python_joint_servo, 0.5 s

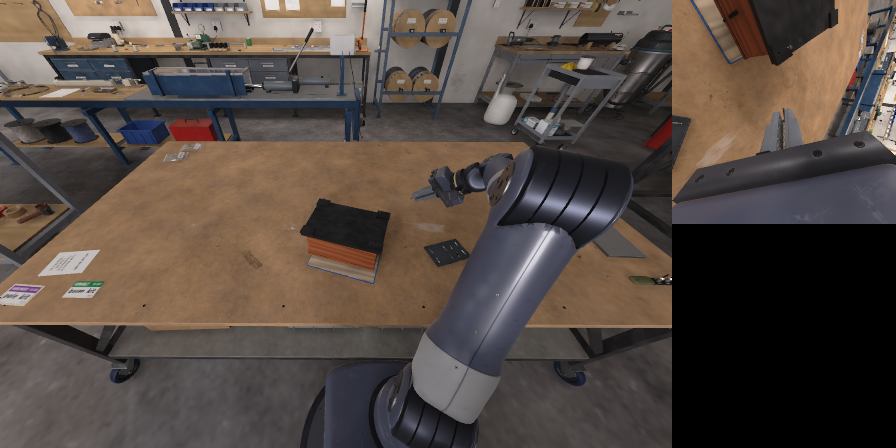R joints 29 36 73 49 72 -21, 591 -110 247, 43 59 -69, 24 66 71, 6. Torso joints 430. Base. Head 0 45. Camera 22 153 698, 70 0 -71, 0 -100 0
arm.servo_j([0.506, 0.624, 1.278, 0.860, 1.253, -0.361])
arm.gripper.move(0.006)
torso.move(0.430)
base.move(0.000, 0.000, 0.000)
head.move(-0.001, 0.792)

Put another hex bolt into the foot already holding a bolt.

arm.servo_j([0.447, 0.603, 1.236, 0.780, 1.355, -0.840])
arm.gripper.move(0.000)
